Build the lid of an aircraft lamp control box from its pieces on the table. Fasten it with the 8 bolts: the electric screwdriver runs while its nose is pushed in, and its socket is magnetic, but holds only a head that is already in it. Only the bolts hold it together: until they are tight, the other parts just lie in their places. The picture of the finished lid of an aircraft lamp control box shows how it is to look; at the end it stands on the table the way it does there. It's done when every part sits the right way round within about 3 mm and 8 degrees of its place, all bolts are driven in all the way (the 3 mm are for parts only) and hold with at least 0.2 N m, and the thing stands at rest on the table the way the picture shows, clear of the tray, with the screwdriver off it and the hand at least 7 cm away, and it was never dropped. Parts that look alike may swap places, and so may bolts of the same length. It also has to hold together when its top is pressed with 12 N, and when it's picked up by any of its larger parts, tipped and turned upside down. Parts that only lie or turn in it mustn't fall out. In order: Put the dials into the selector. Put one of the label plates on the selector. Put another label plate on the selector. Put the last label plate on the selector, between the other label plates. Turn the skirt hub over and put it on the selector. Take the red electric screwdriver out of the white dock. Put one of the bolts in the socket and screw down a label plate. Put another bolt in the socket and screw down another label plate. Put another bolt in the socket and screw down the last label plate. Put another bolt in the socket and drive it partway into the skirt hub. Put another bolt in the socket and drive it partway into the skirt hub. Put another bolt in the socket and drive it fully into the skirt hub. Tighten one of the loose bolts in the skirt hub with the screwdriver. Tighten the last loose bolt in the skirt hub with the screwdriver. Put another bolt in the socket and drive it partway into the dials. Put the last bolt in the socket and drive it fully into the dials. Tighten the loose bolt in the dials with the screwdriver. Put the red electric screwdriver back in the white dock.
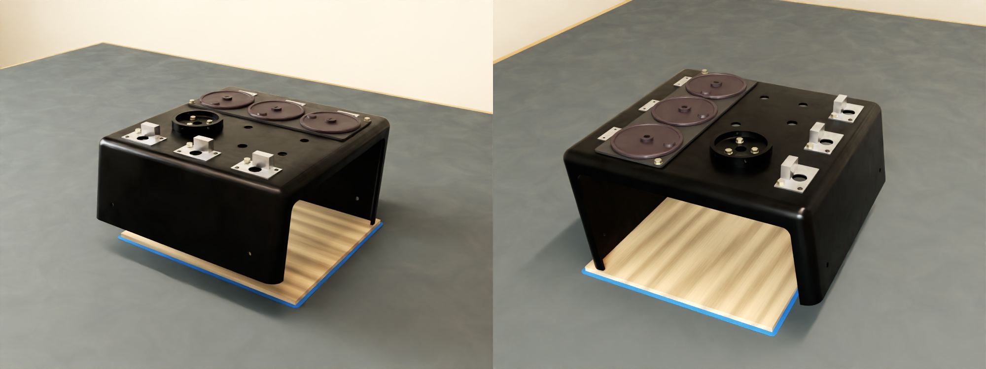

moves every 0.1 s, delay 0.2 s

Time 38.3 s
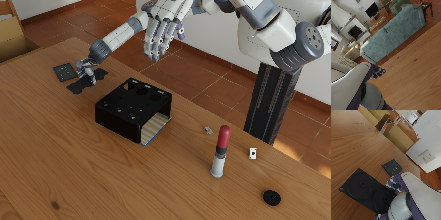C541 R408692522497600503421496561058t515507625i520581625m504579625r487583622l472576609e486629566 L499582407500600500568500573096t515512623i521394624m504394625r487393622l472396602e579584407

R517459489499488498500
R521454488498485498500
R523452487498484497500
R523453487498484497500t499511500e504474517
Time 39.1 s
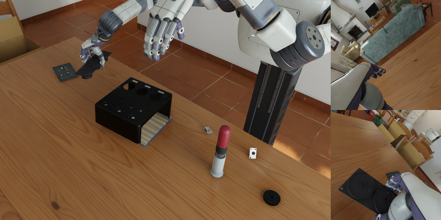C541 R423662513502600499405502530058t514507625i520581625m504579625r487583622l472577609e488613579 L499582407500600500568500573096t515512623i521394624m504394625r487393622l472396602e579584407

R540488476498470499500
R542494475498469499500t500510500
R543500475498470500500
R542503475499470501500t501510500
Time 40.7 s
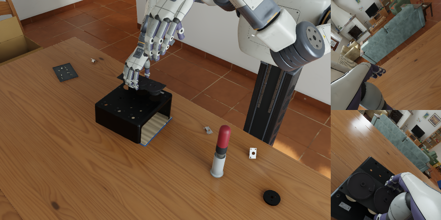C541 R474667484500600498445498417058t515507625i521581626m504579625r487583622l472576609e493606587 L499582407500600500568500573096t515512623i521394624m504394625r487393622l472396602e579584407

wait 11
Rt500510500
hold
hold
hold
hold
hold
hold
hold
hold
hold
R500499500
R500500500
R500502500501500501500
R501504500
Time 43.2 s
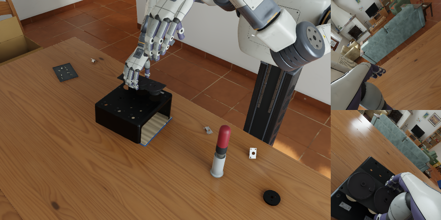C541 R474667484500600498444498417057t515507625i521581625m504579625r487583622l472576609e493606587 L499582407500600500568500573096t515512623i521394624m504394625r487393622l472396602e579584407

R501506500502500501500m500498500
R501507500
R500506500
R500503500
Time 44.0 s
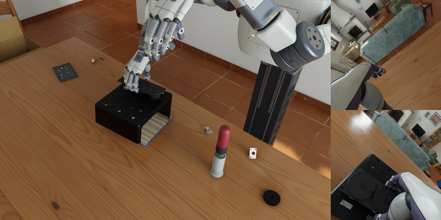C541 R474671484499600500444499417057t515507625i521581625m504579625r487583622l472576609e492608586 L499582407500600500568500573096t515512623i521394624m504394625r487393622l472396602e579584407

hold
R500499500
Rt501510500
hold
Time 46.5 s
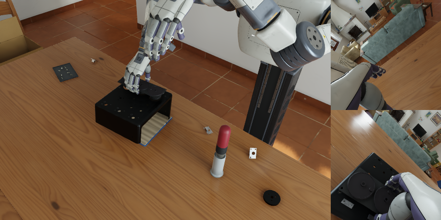C541 R474673484499600501445500416057t515507624i521581625m504579625r487583622l472576609e492609586 L499582407500600500568500573096t515512623i521394624m504394625r487393622l472396602e579584407

hold
R501501500t501510500
hold
R501500500
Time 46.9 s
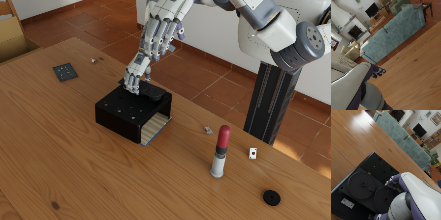C541 R474673484499600501445500416057t515507624i521581625m504579625r487583622l472576609e492609586 L499582407500600500568500573096t515512623i521394624m504394625r487393622l472396602e579584407

R500500501
R500501501
R499501500
R500501499
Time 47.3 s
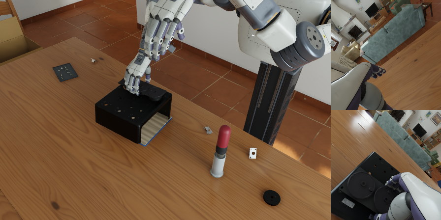C541 R474674484499600501445500416057t515508624i521581625m504579625r487583622l472576609e492609586 L499582407500600500568500573096t515512623i521394624m504394625r487393622l472396602e579584407

R501500499
R502500500
R501500500t500510500
hold
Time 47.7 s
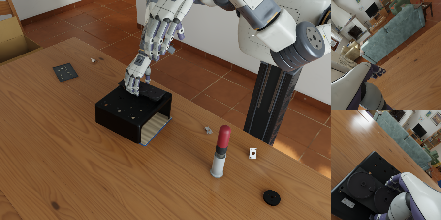C541 R474675484499600501445500416057t515508624i521581625m504579625r487583622l472576609e492610586 L499582407500600500568500573096t515512623i521394624m504394625r487393622l472396602e579584407

R500500500
R500501500
hold
hold
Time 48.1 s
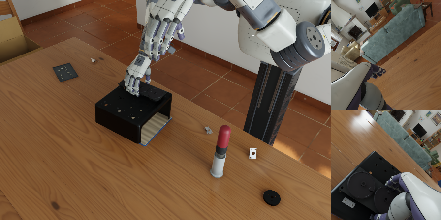C541 R474675484499600501445500416057t515508624i521581625m504579625r487583622l472576609e492610586 L499582407500600500568500573096t515512623i521394624m504394625r487393622l472396602e579584407

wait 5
R500501501t500505500i500496500m500498500
Rt500501500i500499500m500499500r500499500
Rt500498500i500502500m500502500r500502500l500502500
Rt500497500i500503500m500504500r500504500l500503500
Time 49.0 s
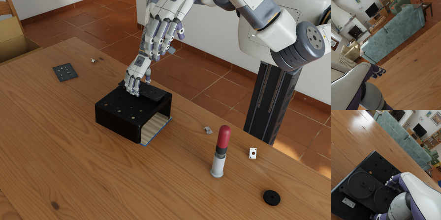C541 R474676484499600501445500416058t515507624i521581626m504579626r487583622l472576609e492610585 L499582407500600500568500573096t515512623i521394624m504394625r487393622l472396602e579584407

Rt500497500l500503500
Rr500502500l500502500
Rt500497500i500503500m500503500r500502500l500503500
Rm500503500l500503500
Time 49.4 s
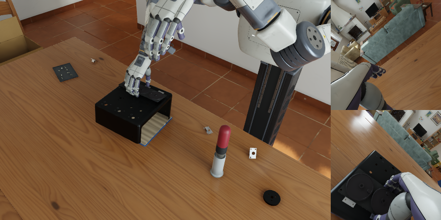C541 R474676484499600501445500416064t515504624i521584626m504582626r487587622l472579609e492610586 L499582407500600500568500573096t515512623i521394624m504394625r487393622l472396602e579584407

Rm500503500
Rt500501500i500502500m500503500l500503500
Rt500499500i500504500m500506500r500502500l500510499
Rt500499500i500503500m500507500
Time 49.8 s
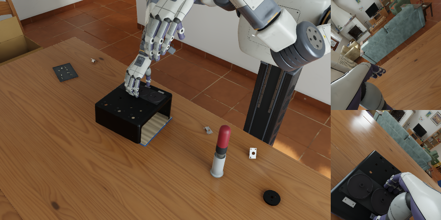C541 R474676484499600501445500416069t515502624i521587626m504585626r487588622l472582609e492610586 L499582407500600500568500573096t515512623i521394624m504394625r487393622l472396602e579584407

Rt500497500i500504500m500508500r500504500l500508498
Rm500506499
Rt500495500i500506500m500506500r500506500l500505498
Rm500502500
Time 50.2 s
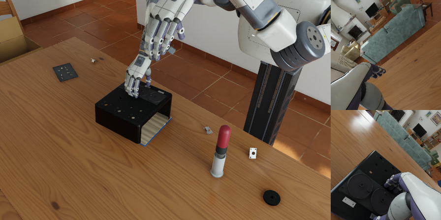C541 R474676484499600501445500416077t515500624i521591626m504594625r487591622l472593608e492610586 L499582407500600500568500573096t515512623i521394624m504394625r487393622l472396602e579584407

Rt500498500
hold
R500499499t500501500
R500496499
R500492500
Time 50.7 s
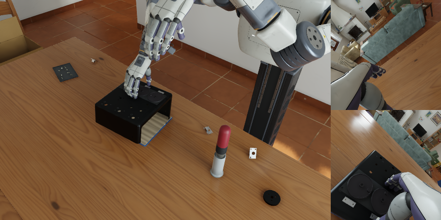C541 R474676484499600501445500416085t515497624i521596626m504597625r487596622l472597606e492610586 L499582407500600500568500573096t515512623i521394624m504394625r487393622l472396602e579584407

R501489501
R501486500
R500485500
R500488500
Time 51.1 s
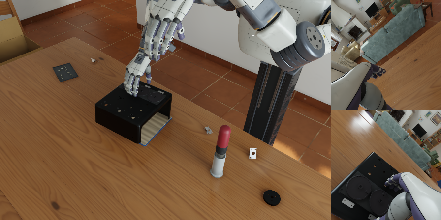C541 R474672484499600501445500416084t515497624i521596626m504597625r487596622l472597606e492609586 L499582407500600500568500573096t515512623i521394624m504394625r487393622l472396602e579584407

R500494500
R500498500
hold
hold
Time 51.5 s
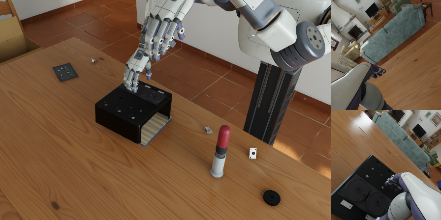C541 R474668484499600501445500416084t515497624i521596626m504597625r487596622l472597606e492607586 L499582407500600500568500573096t515512623i521394624m504394625r487393622l472396602e579584407

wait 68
Rt500499500i499502500m500492499r500498500
Rt500496500i497505500m500469490r500480497l501490503
Rt500493499i495507498m501455472r501453479l504463500
Rt500492499i495506498m502459459r503449455l507444478
Rm502478461r503468450l506455455
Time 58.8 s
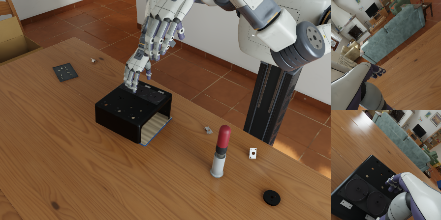C541 R474668484499600501445500416078t515495624i519601626m504576620r487583621l473591608e492607586 L499582407500600500568500573096t515512623i521394624m504394625r487393622l472396602e579584407

Rl503481456
Rr500499487l500498475
Rm500499497r500500496l500501494
Rl500500498
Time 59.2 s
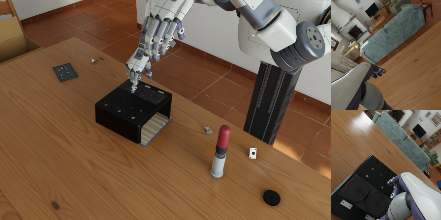C541 R474668484499600501445500416070t515488623i515602625m506544576r490541568l479538564e492607586 L499582407500600500568500573096t515512623i521394624m504394625r487393622l472396602e579584407

Ri500503499m500500499r500500499
hold
Rl500500499
R500500499500499500500t500512501i500492501
R503499499500497500500t500516501i500488501
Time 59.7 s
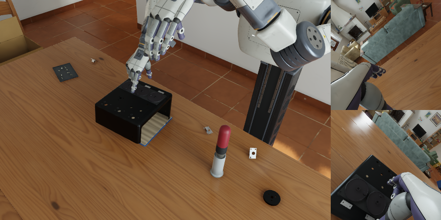C541 R474668484499600501445500416071t515488623i515604624m506544574r490540566l478539561e492607586 L499582407500600500568500573096t515512623i521394624m504394625r487393622l472396602e579584407

R506497498500493500500t500515501i500488501
R511494496500487500500t500505500i500494499
R516491494500481500500t500503500i500503499
R520489492500476500500t500512500i500494500m500500499r500500499l501500499
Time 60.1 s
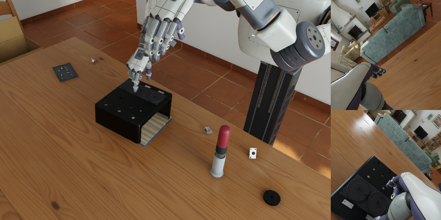C541 R476668484499600501449500414050t515503624i515592626m506544574r490540566l478539560e492607587 L499582407500600500568500573096t515512623i521394624m504394625r487393622l472396602e579584407

R523487492500473500500t501523498i501483500m500500497r500500497l501500497
R524487491500472500500t502531495i502471498
R525488491500471500500t500493500i500502499m500500501r500500501l500500501
R524491491500471500500l500500502
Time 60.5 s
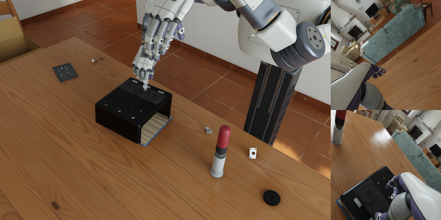C541 R483664481499600500478500402034t515515624i515584626m506544573r490540565l479539559e492607586 L499582407500600500568500573096t515512623i521394624m504394625r487393622l472396602e579584407

R524493491501471499500t499479502
R523494491501472499500e490515482
R523495491500472500500
R523496491500471500500
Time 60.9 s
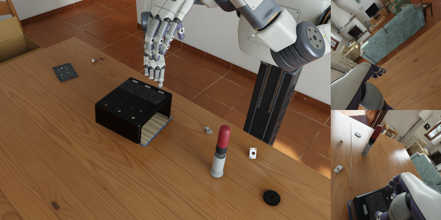C541 R493659477498600500519500402039t515510624i515585625m506544574r490540566l479539560e490611582 L499582407500600500568500573096t515512623i521394624m504394625r487393622l472396602e579584407

R524498491501471500500
R524500491501472500500
R524502490501472499500
R524504490500472499500
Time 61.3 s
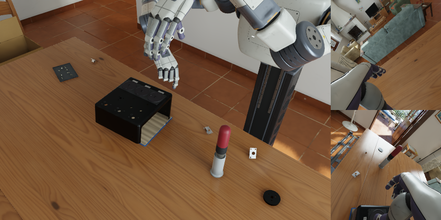C541 R502658474498600500556501417043t515507624i515586625m506544574r490540566l479539560e485618573 L499582407500600500568500573096t515512623i521394624m504394625r487393622l472396602e579584407

R524505491500471500500
R525507492500471500500
R524509491501472500500
R524516491501472500500
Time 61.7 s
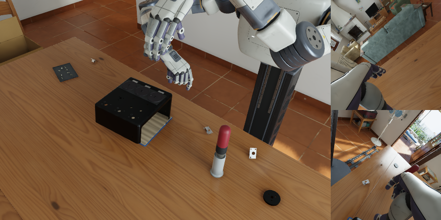C541 R512659470499600499584501446043t515507624i515586625m506544574r490540566l479539560e482626559 L499582407500600500568500573096t515512623i521394624m504394625r487393622l472396602e579584407

R523523490501472500500
R523532491500473500500
R523538491500473500500
R524543492500473500500
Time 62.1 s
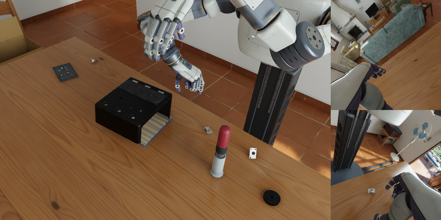C541 R522665466499600500599501484043t515507624i515586625m506544574r490540566l479539560e482634544 L499582407500600500568500573096t515512623i521394624m504394625r487393622l472396602e579584407

R523543491501474500500e512518468
R521541492501477500500
R516534494500481500500
R512525497500486500500
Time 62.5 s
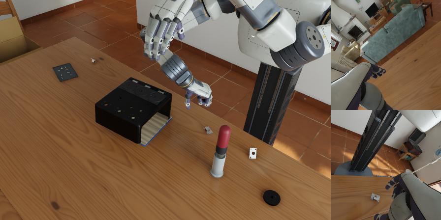C541 R532682462500600500598500522043t515507624i515586625m506544574r490540566l479539560e487643530 L499582407500600500568500573096t515512623i521394624m504394625r487393622l472396602e579584407

R507515498500491500500
R503507499
hold
R500500500
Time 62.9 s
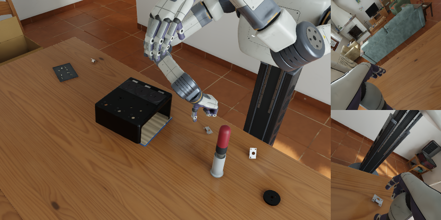C541 R537693460500600500591500542043t515507624i515586625m506544574r490540566l479539560e491647522 L499582407500600500568500573096t515512623i521394624m504394625r487393622l472396602e579584407

hold
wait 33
R500501500t500507500i500493500
R502506499t500513500i500487500
R506512499500501500500t500512500i500487500
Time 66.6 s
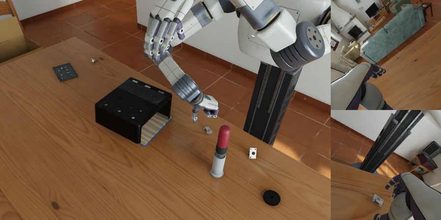C541 R537693460500600500590500543043t515507624i515586625m506544574r490540566l479539560e491647522 L499582407500600500568500573096t515512623i521394624m504394625r487393622l472396602e579584407

R509519498499503500500t500510500i500488500
R510524498499504500500t500508500i500489500
R508523499500503500500t500508500i500496500
R505518500t500504500i500496500
